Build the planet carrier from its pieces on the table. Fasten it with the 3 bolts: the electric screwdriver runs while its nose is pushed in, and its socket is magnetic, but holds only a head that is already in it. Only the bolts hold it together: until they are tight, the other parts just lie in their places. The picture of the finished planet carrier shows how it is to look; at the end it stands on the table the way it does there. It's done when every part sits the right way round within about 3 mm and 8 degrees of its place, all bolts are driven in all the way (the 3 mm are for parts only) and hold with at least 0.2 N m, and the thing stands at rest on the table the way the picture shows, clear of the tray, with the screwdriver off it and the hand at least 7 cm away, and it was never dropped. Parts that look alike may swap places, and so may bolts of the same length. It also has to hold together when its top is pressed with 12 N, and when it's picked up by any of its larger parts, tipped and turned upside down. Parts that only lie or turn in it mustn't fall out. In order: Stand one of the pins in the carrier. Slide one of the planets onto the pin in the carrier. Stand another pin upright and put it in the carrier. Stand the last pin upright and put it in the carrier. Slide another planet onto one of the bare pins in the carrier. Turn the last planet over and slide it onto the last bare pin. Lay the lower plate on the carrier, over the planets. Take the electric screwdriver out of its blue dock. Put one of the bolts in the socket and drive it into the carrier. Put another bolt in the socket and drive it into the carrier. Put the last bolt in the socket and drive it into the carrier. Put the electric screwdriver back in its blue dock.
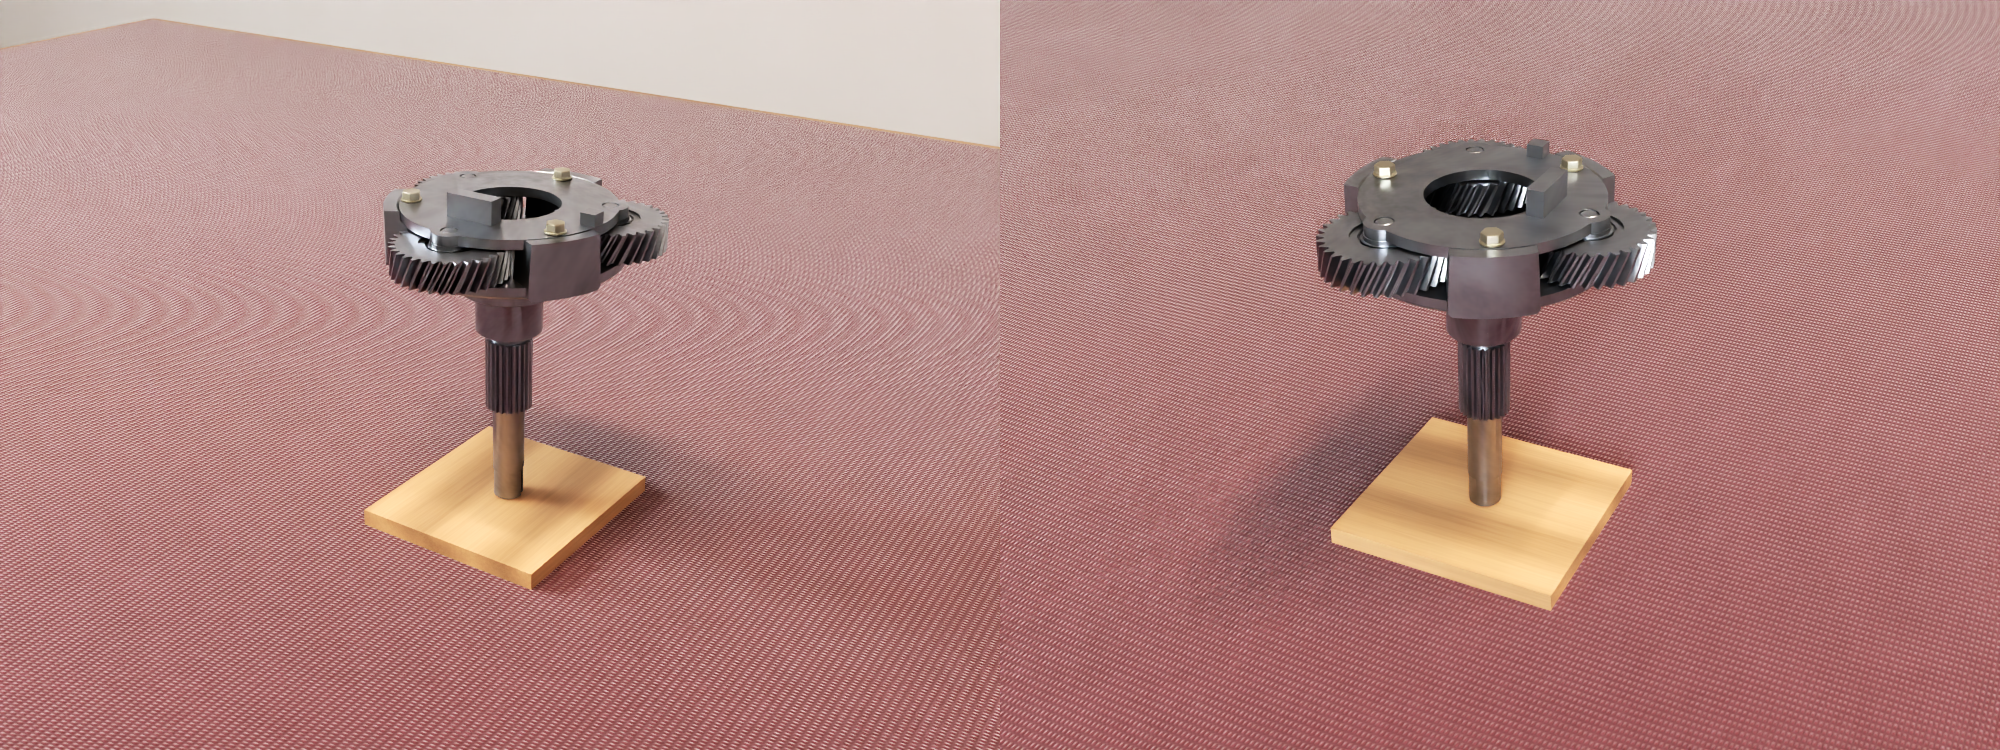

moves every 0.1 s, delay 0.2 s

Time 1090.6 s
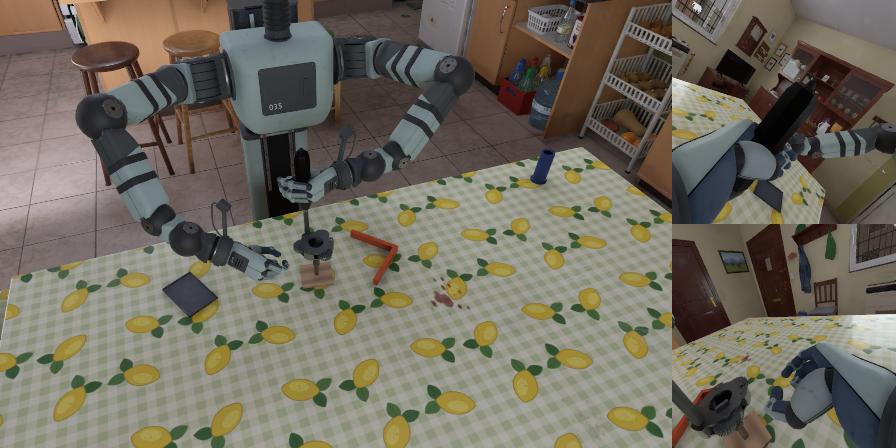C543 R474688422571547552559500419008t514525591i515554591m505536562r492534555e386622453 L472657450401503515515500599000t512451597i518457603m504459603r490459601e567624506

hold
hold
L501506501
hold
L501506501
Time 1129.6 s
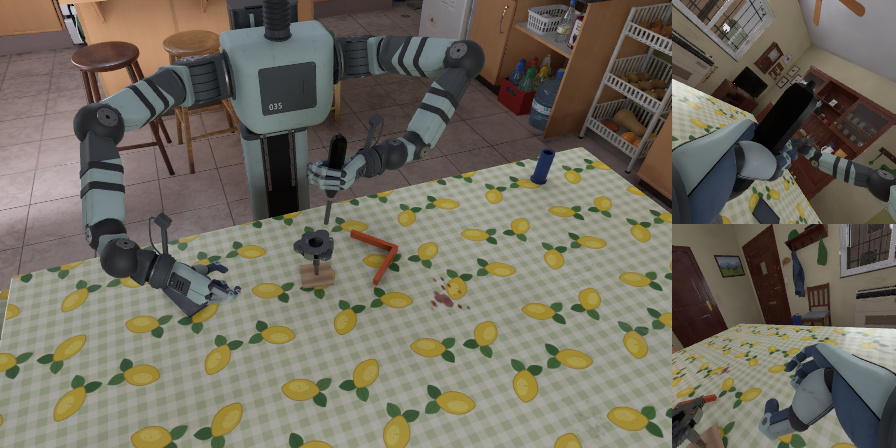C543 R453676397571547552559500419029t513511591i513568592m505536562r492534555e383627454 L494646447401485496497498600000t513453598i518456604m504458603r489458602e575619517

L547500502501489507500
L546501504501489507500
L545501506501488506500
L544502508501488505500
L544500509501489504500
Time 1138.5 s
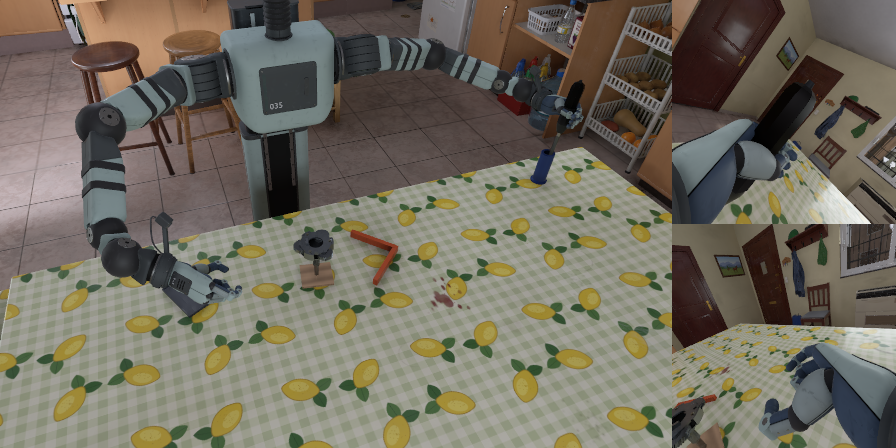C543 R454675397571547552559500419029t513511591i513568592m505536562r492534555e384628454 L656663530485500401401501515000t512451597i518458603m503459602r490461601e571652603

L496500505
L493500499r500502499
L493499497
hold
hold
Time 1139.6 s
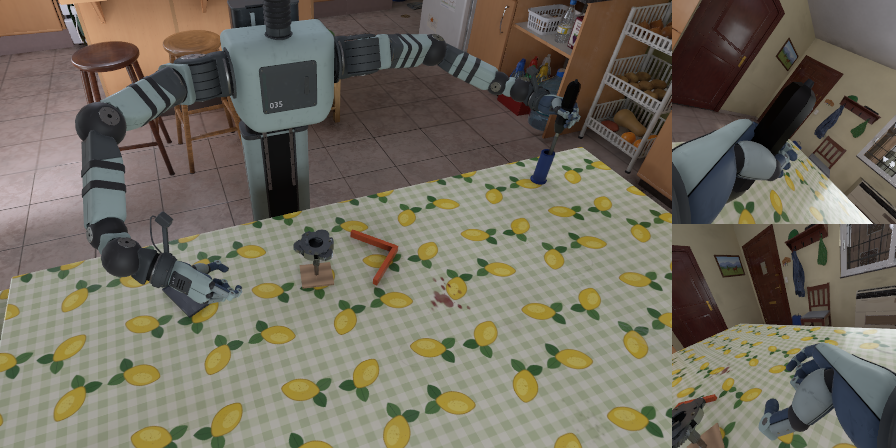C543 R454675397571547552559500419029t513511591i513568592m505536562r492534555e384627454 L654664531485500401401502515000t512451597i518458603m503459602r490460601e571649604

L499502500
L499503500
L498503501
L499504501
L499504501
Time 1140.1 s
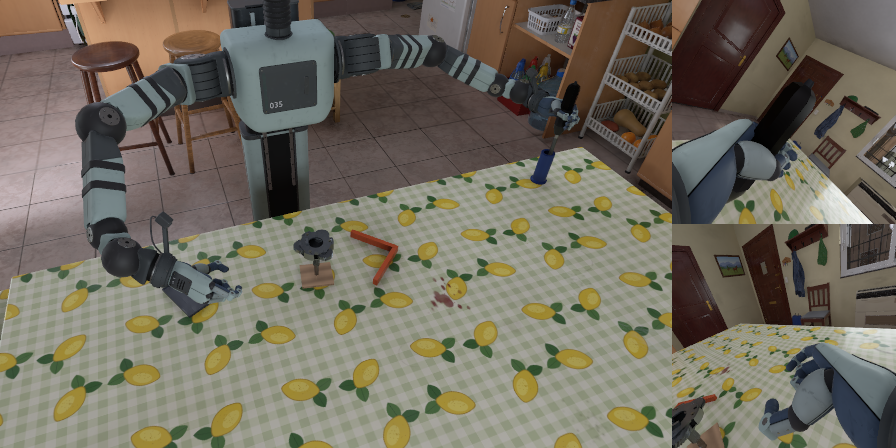C543 R454675397571547552559500419029t513511591i513568592m505536562r492534555e384627454 L654666531485500401401502515000t512451597i518458603m503459602r490460602e571650603

L499504501
L499503501
L498503501
L498503501
L498504501
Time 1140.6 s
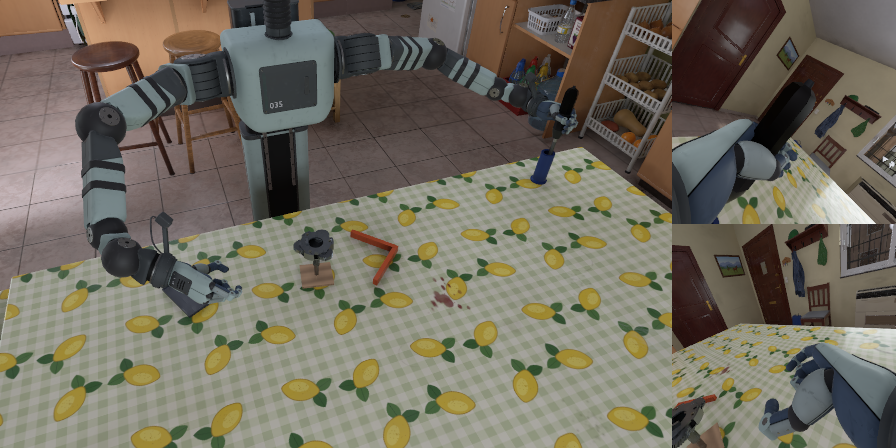C543 R454675397571547552559500419029t513511591i513568592m505536562r492534555e384627454 L654669531485500401401502515000t512451597i518458603m503459602r490460602e571651602

L499504501
L499503500
L498504500
L498504500
L498503501
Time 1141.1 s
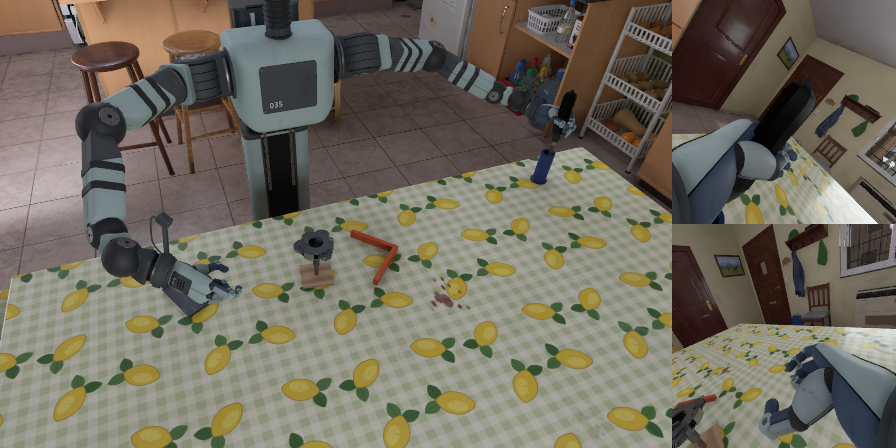C543 R454675397571547552559500419029t513511591i513568592m505536562r492534555e384627454 L654672531485500401401502515000t512451597i518458603m503459602r490460602e571653601

L498503501
L498504501
L499504500
L499504500
L499503500
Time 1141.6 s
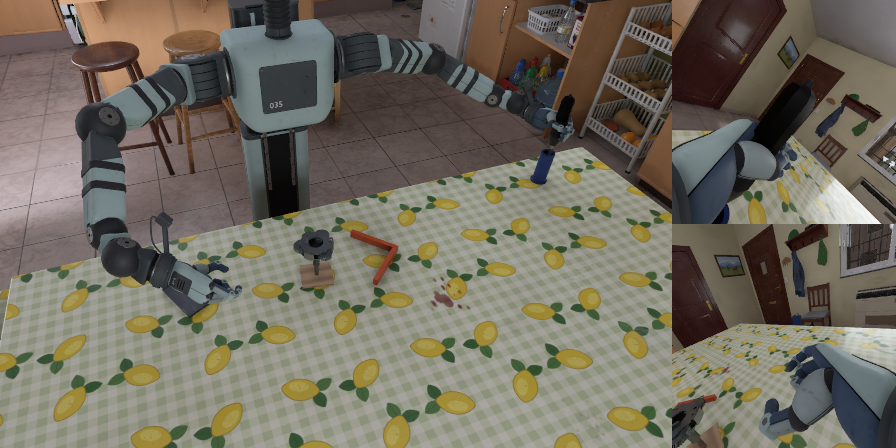C543 R454675397571547552559500419029t513511591i513568592m505536562r492534555e384627454 L654675531485500401401502515000t512451597i518458603m503459602r490460602e571655600

L499503501
L499503501
L499504500
L499503500
L498503500
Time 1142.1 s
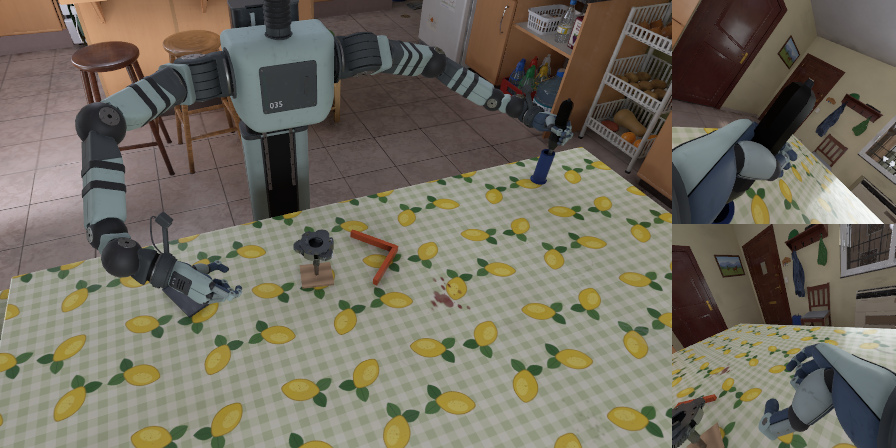C543 R454675397571547552559500419029t513511591i513568592m505536562r492534555e384627454 L654678531485500401401502515000t512451597i518458603m503459602r490460602e571657599

L498504500
L499504501
L499503501
L499503501
L499498501
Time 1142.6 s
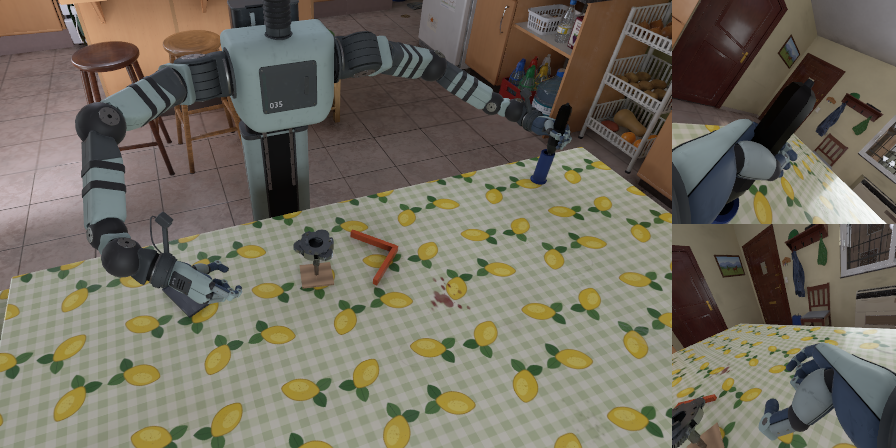C543 R454675397571547552559500419029t513511591i513568592m505536562r492534555e384627454 L654681531485500401401502515000t512451597i518458603m503459602r490460602e572659598

hold
hold
hold
hold
hold
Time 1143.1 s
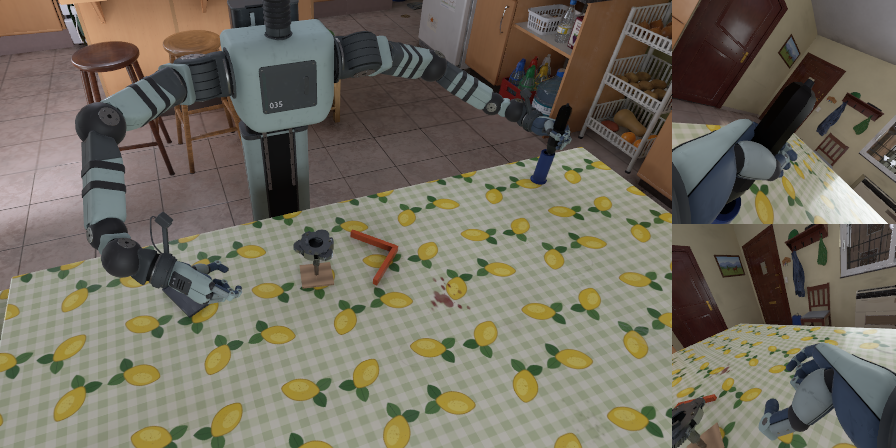C543 R454675397571547552559500419029t513511591i513568592m505536562r492534555e384627454 L654681531485500401401502515000t512451597i518458603m503459602r490460602e572659598

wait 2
L497498501
L495498503
L495499502
L496499499
L497499496
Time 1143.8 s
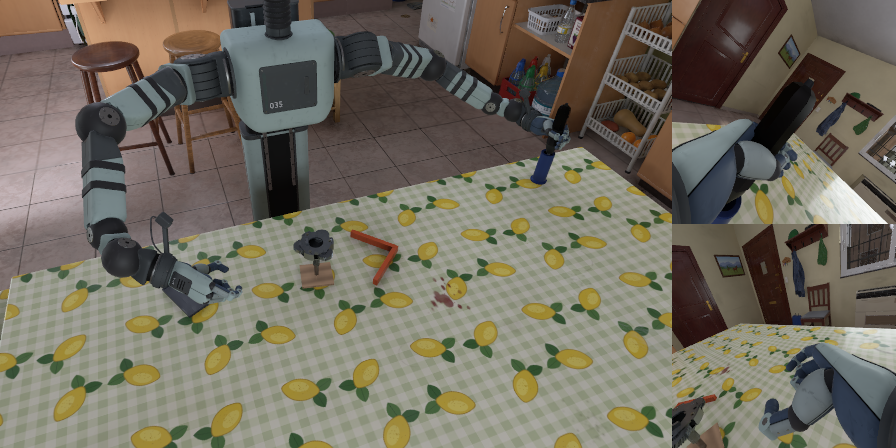C543 R454675397571547552559500419029t513511591i513568592m505536562r492534555e384627454 L653681531485500401401502515000t512451597i518458603m503459602r490460602e571658599

L500499495
L503498496
L505498499
L505499501
L505500503r500499500
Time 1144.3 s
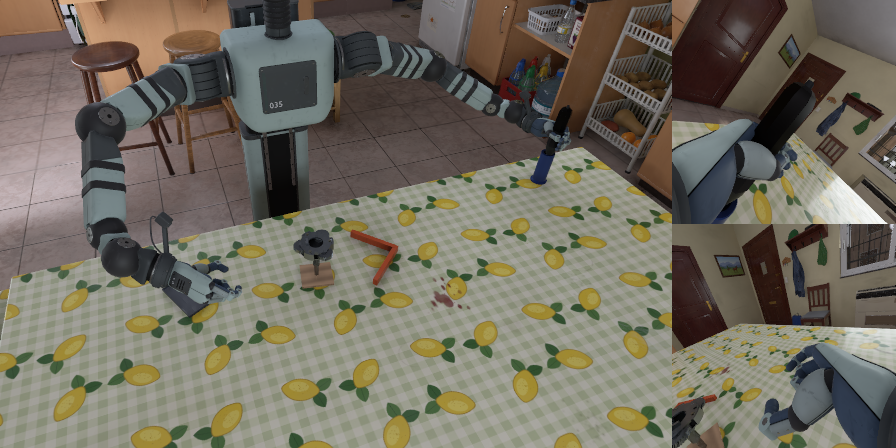C543 R453675397571547552559500419029t513511591i513568592m505536562r492534555e384627454 L654681529485500401401501515000t513451597i518458603m503459602r490461601e572659598

L504500505
L502499507r500501499
L499499507r501503499
L496499507
L494499505
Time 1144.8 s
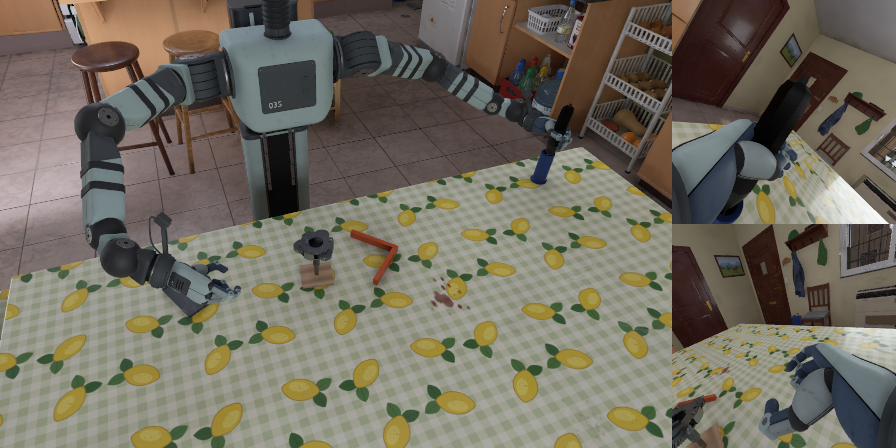C543 R453676397571547552559500419029t513511591i513568592m505536562r492534555e384627454 L655681531485500401401501515000t513451597i518458603m503459602r490461601e572659597

L493499502r500500499
L493498498r500501499
L494498495
L497498493r500501500
L501499492
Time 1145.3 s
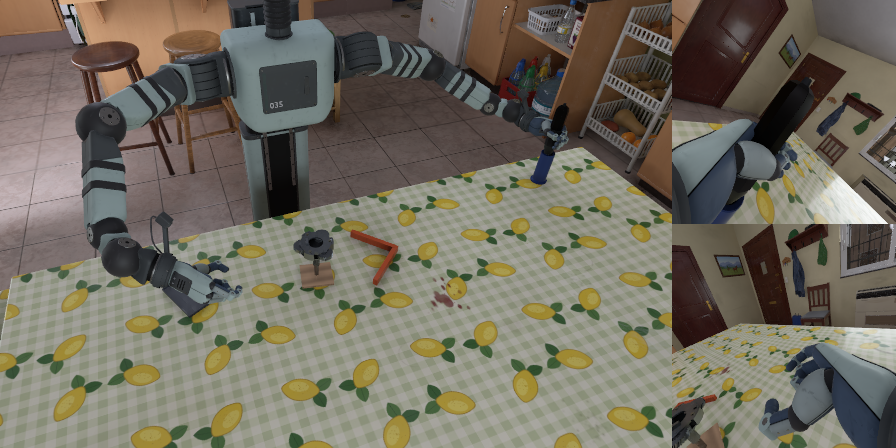C543 R454675397571547552559500419029t513511591i513568592m505536562r492534555e384627454 L653681531485500401401502515000t512451597i518458603m503459602r490461600e571659600

L504499494
L507499497
L508499500
L507499504
L506499508r500501500
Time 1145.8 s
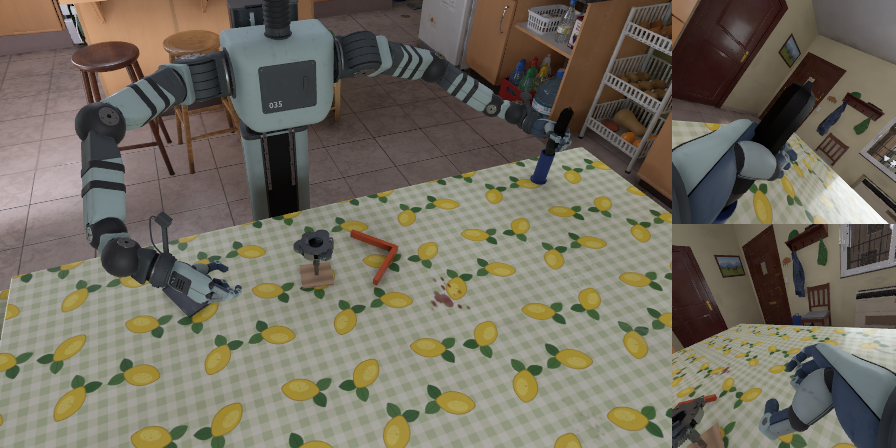C543 R453675397571547552559500419029t513511591i513568592m505536562r492534555e384627454 L655682529485500401401501515000t513451597i518458603m503459602r490462600e573659596

L502499510
L498499510
L494499508r500499500
L494499504
L497499498
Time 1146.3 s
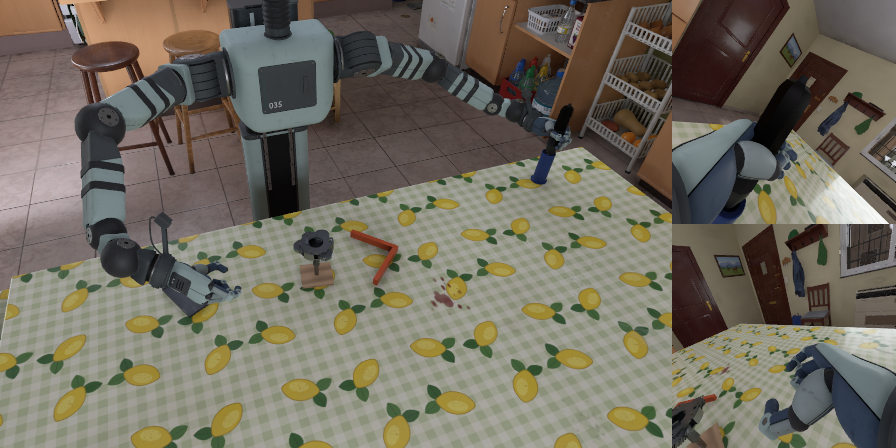C543 R453676397571547552559500419029t513511591i513568592m505536562r492534555e384627454 L655682532485500401401501515000t513451597i518458603m503459602r490462601e572659598

L499499495r500502499
hold
hold
Lt513483488
hold
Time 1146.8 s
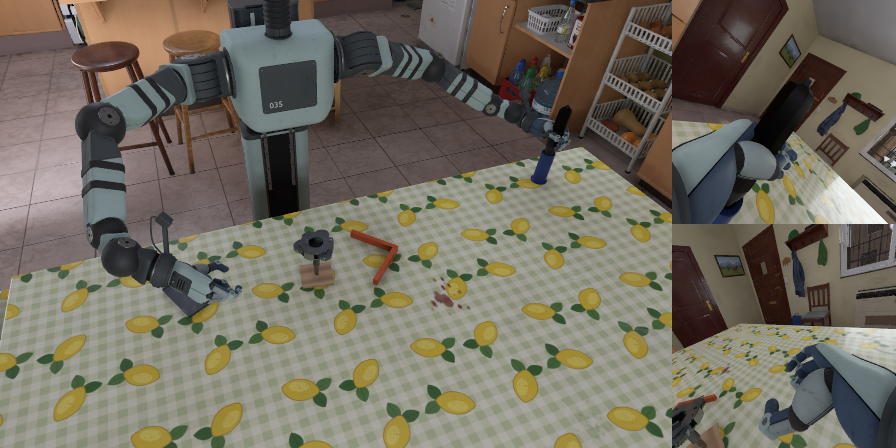C543 R453675397571547552559500419029t513511591i513568592m505536562r492534555e384627454 L654682531485500401401501515000t513451597i518458603m503459602r490462600e572659598

Le506494494
hold
hold
L498499500
L498500500
L499501501
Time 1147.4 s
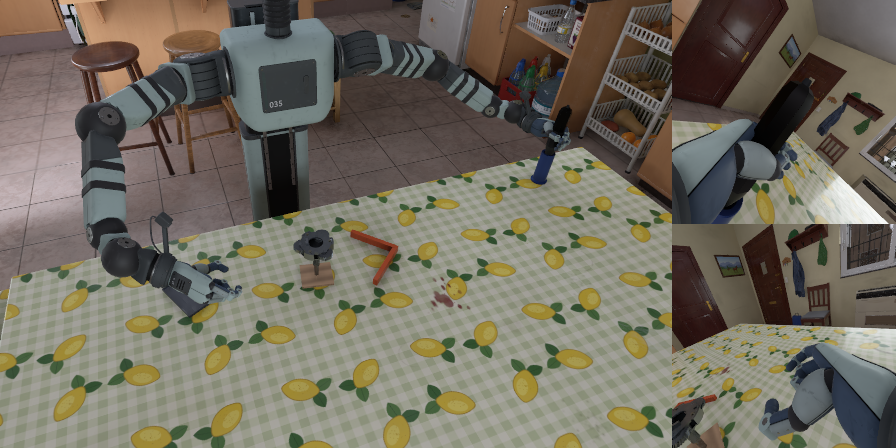C543 R453675397571547552559500419029t513511591i513568592m505536562r492534555e384627454 L654682531485500401401501515000t513451597i518458603m503459602r490462600e573657597

L500501501
L500501500
L499502500
L499499501
L500498501
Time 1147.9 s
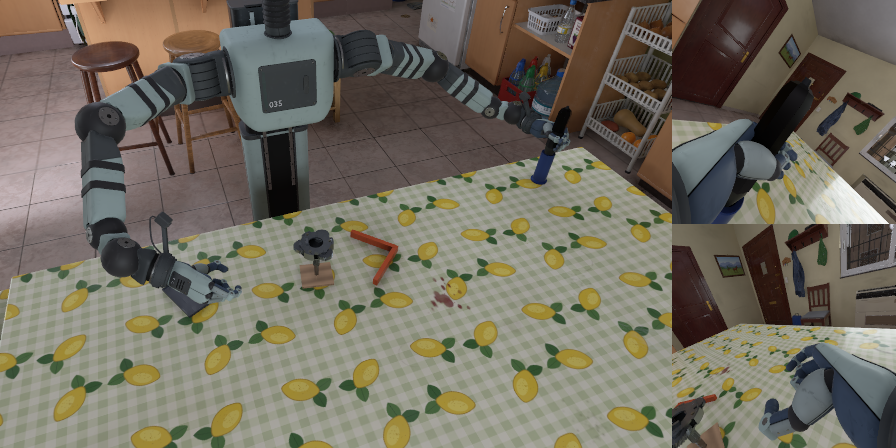C543 R453675397571547552559500419029t513511591i513568592m505536562r492534555e384627454 L654683530485500401401502515000t513451597i518458603m503459602r490463600e573658596

hold
hold
hold
hold
hold
Lt510487492i499511495m501503499
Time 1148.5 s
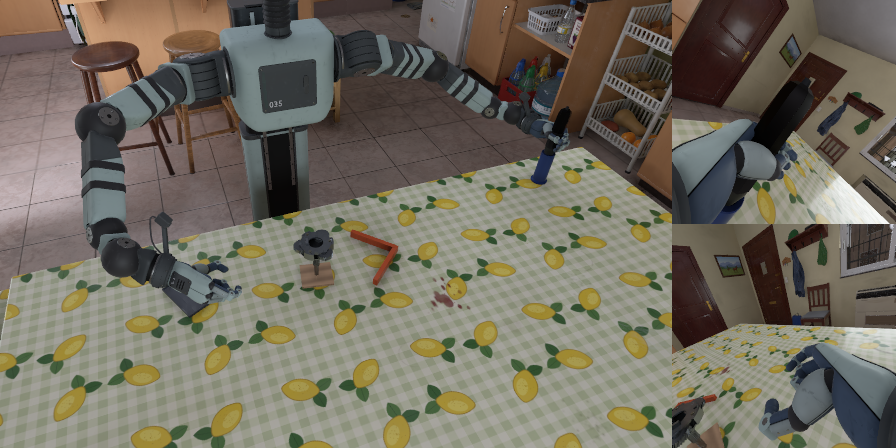C543 R453675397571547552559500419029t513511591i513568592m505536562r492534555e384627454 L654683530485500401401501515000t513451597i518458603m503459602r490463600e573658596

Lt503496498i499503499m500501500
Lt499500500i499500500m500499500r500499500
Lt498501500i497499500
Lt500501500m500498500r500498500
Lt500502500i499500499m500497500
Lt500504502i500497500m500495501r500496500
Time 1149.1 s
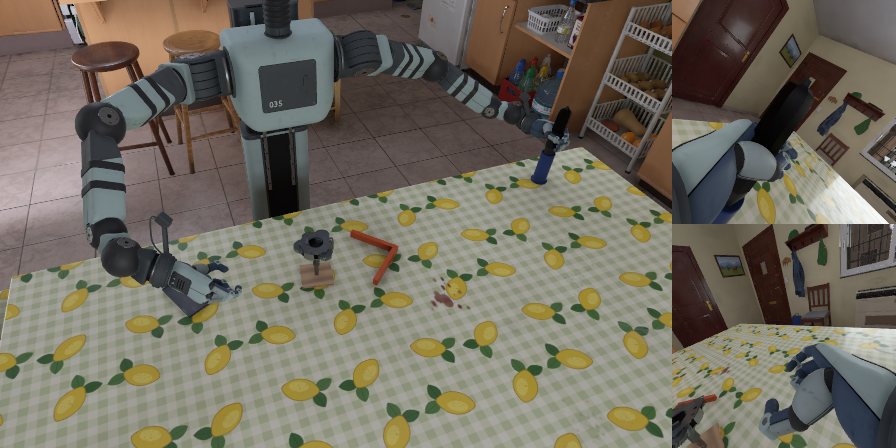C543 R453675397571547552559500419029t513511591i513568592m505536562r492534555e384627454 L654683531485500401401501515000t512452597i519455604m503459602r490462600e573658596

Lt500505502
Lt500506502i499497500
Lt500508503i499497500
Lt500509504i499496501
Lt500522508i499489502m499490503r499491501
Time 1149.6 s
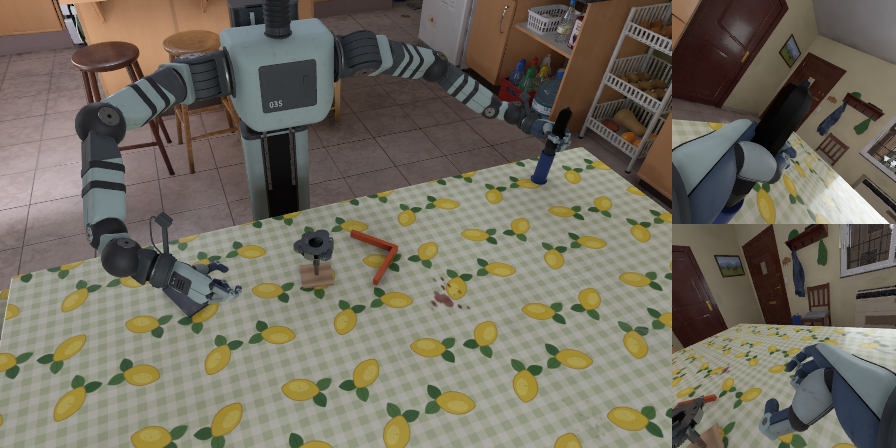C543 R453675397571547552559500419029t513511591i513568592m505536562r492534555e384627454 L654683530485500401401502515000t512452595i519454602m503458601r490458600e573658596

Lt501533509i498484502m500487503r499487502
Lt502540509i497481502m500487503r500488502
L499499500499500500500t501519504i499493501m500492502r500492501
Lt499501501i501502501m500496501
L499500501500500500500t499496500i501503501m500495501r500495500
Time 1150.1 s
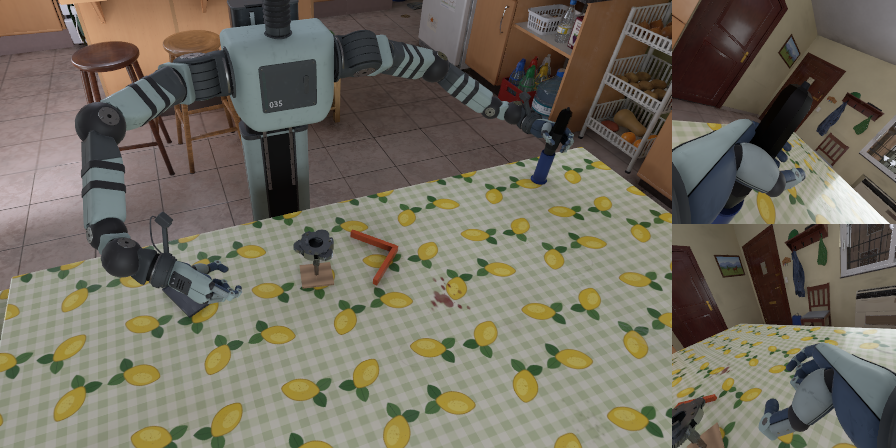C543 R453675397571547552559500419029t513511591i513568592m505536562r492534555e384627454 L654683530485500401401502515033t514486604i516437605m503445604r490444602e573658596

Lt499500500i501498500m500493500r500493500
hold
Lr500496500
hold
hold
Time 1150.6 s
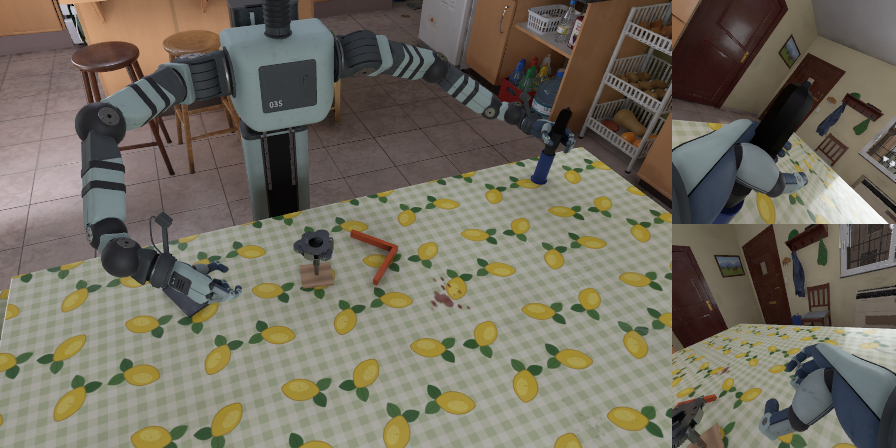C543 R453675397571547552559500419029t513511591i513568592m505536562r492534555e384627454 L654683530485500401401502515036t512485605i518436605m503437605r489436602e573659596

Lt500501500i500499500m500499500r500499500
Lt500505500i500496500m500495500r500495500
Lt500506500i500494500m500494500r500494500
hold
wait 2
Lt500501500i500499500m500499500r500499500
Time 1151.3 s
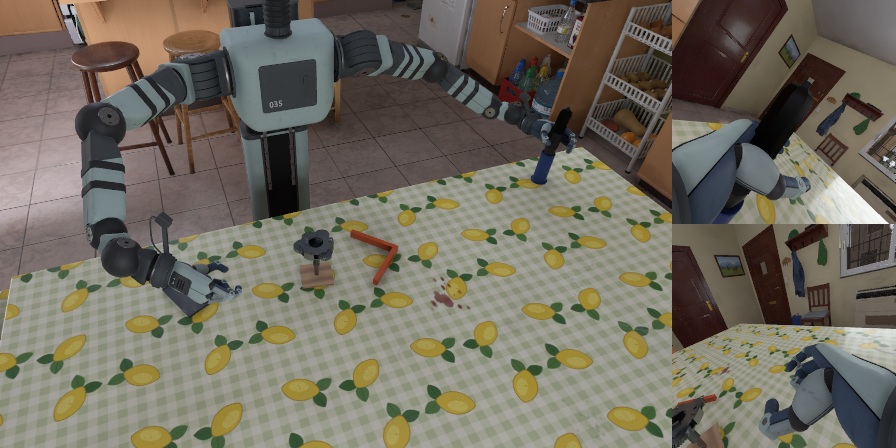C543 R453675397571547552559500419029t513511591i513568592m505536562r492534555e384627454 L654683530485500401401502515048t512490605i518430605m503430605r489430602e573659596

Lt500505500i500496500m500496500r500496500
Lt500505500i500495500m500495500r500495500
hold
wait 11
L499498504
L500498509
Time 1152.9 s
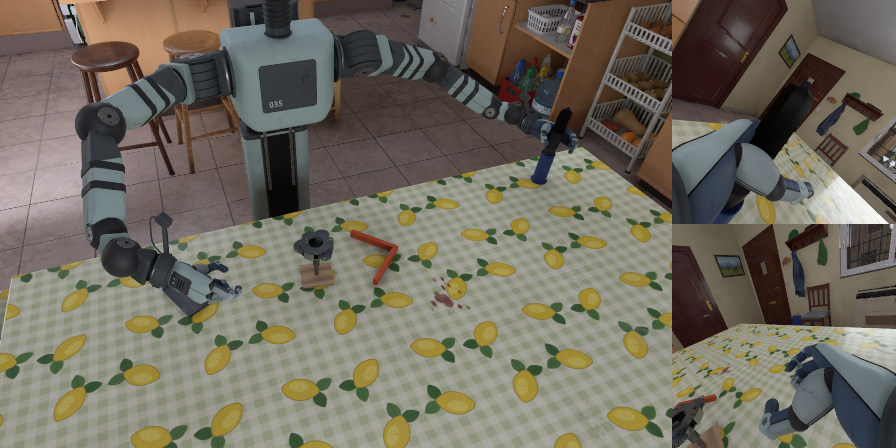C543 R453675397571547552559500419029t513511591i513568592m505536562r492534555e384627454 L654683530485500401401502515058t512495605i518425605m503426605r489425602e573659596

L501499518
L503499526
L504499531
L505499533
L505500534
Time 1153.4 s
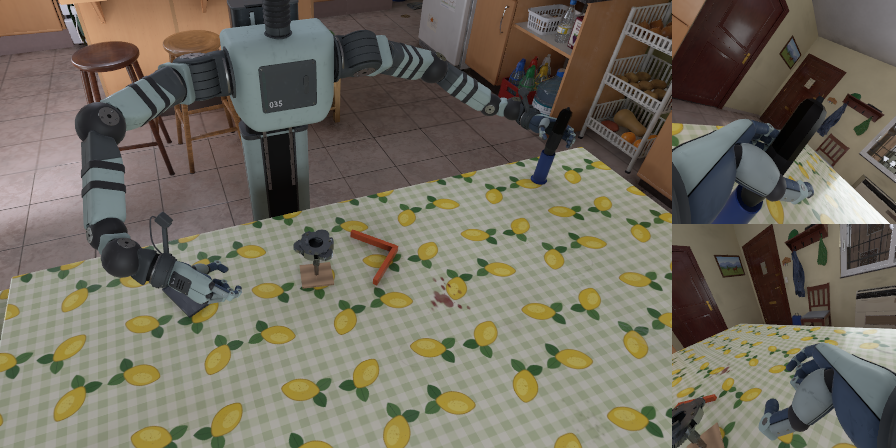C543 R453675397571547552559500419029t513511591i513568592m505536562r492534555e384627454 L656683541485500401401502515058t512495605i518425605m503426605r489425602e572660596

L504500533
L503499526
L502499518
L501499510
hold
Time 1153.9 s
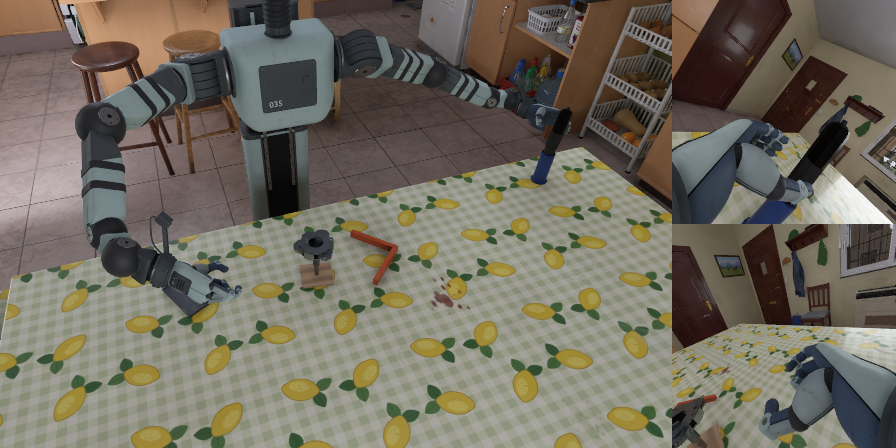C543 R453675397571547552559500419029t513511591i513568592m505536562r492534555e384627454 L658683555485500401401502515058t512495605i518425605m503426605r489425602e573662593

hold
hold
hold
hold
hold
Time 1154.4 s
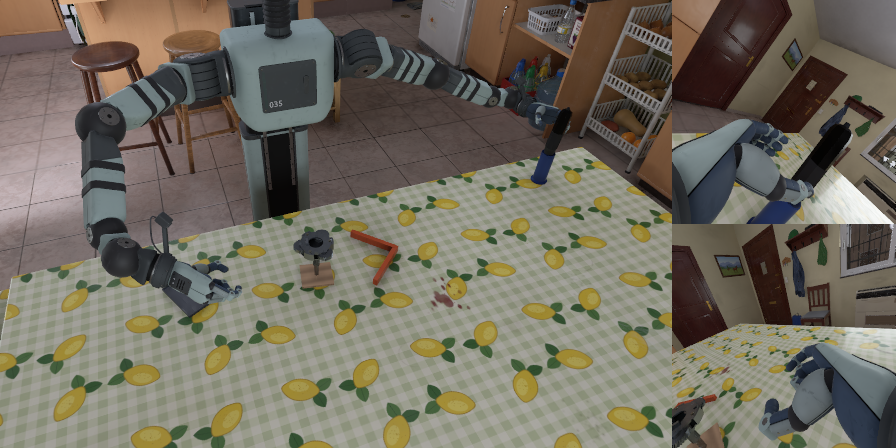C543 R453675397571547552559500419029t513511591i513568592m505536562r492534555e384627454 L658683556485500401401502515058t512495605i518425605m503426605r489425602e574662592

hold
hold
hold
hold
hold
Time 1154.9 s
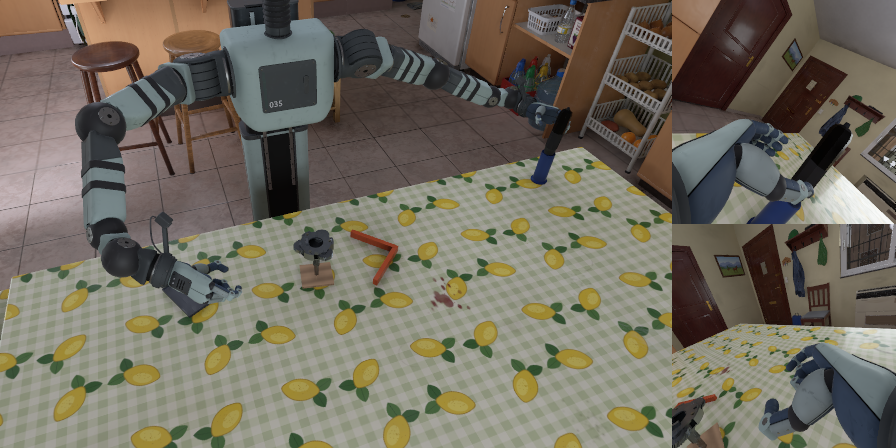C543 R453675397571547552559500419029t513511591i513568592m505536562r492534555e384627454 L658683556485500401401502515058t512495605i518425605m503426605r489425602e574662592

done
